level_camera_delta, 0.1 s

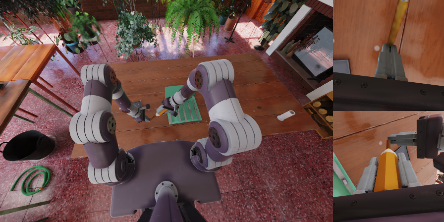R -36 641 362, -63 78 -7, -77 -63 -9, 35. L -137 742 350, 41 91 5, 12 0 -99, 1. Base. Camera 1581, 0 87 50, 100 0 0

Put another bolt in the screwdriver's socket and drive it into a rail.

R499499500500500502490 L502499500500500499499 B500500500
